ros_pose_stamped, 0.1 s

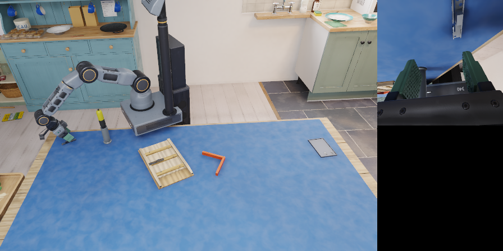R 533 38 76, -47 -6 -88, 12 -99 1, 64. Base. Camera 454 1475 1085, -35 -71 -61, -89 46 -3
pose: {position: {x: 0.5329, y: 0.0384, z: 0.0755}, orientation: {x: 0.968, y: 0.055, z: -0.244, w: 0.019}}
gripper: {position: 0.0638}
base: {forward: 0.0000, left: 0.0000, turn_left: 0.000}

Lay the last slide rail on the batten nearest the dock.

pose: {position: {x: 0.5369, y: 0.0144, z: 0.0617}, orientation: {x: 0.962, y: 0.057, z: -0.265, w: 0.023}}
